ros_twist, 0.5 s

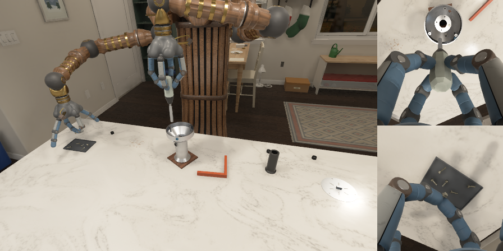R 633 -586 866, 3 5 -100, -28 -96 -6, 0, tips 0 -8 163, 131 0 169, 0 8 163, -132 0 168. L 656 -46 1158, 1 0 -100, 0 100 0, 27, tips 0 23 177, 22 -1 177, -2 -24 177, -25 2 177. Base. Camera 1384 189 1434, -83 -18 -53, -19 98 -5

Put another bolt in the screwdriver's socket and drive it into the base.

right_twist: {linear: {x: -0.012, y: 0.095, z: 0.110}, angular: {x: 0.44, y: -0.26, z: 0.46}}
right_gripper: {position: 0.000}
right_thumb: {thumb_x: 0.000, thumb_y: 0.000, thumb_z: 0.000}
right_index: {index_x: 0.000, index_y: 0.000, index_z: 0.000}
right_middle: {middle_x: 0.000, middle_y: 0.000, middle_z: 0.000}
right_ring: {ring_x: 0.000, ring_y: 0.000, ring_z: 0.000}
left_twist: {linear: {x: -0.020, y: -0.096, z: 0.085}, angular: {x: 0.00, y: 0.00, z: 0.00}}
left_gripper: {position: 0.012}
left_thumb: {thumb_x: 0.000, thumb_y: 0.000, thumb_z: 0.000}
left_index: {index_x: 0.000, index_y: 0.000, index_z: 0.000}
left_middle: {middle_x: 0.000, middle_y: 0.000, middle_z: 0.000}
left_ring: {ring_x: 0.000, ring_y: 0.000, ring_z: 0.000}
cmd_vel: {linear: {x: 0.000, y: 0.000}, angular: {z: 0.000}}
